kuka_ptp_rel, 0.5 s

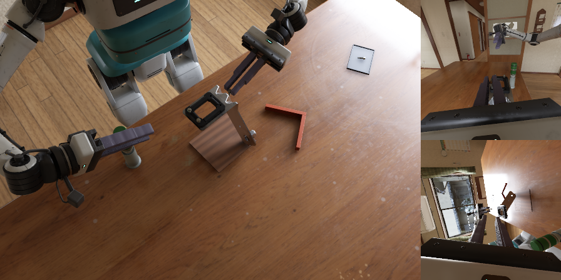R joints 46 63 -31 94 -42 80 -141, 447 -201 1076, 0 94 -33, -27 -32 -91, 25. L joints 34 65 -45 123 -54 31 -54, 418 61 1011, 25 -94 -22, -96 -27 10, 11. Torso joints 339. Base. Camera 868 -302 1828, -38 25 -89, 55 83 0

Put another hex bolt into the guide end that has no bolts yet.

L: PTP_REL {A1 -3.51, A2 -4.46, A3 -0.93, A4 -0.60, A5 -2.45, A6 -3.27, A7 -6.31}
L: GRIP(7.1)
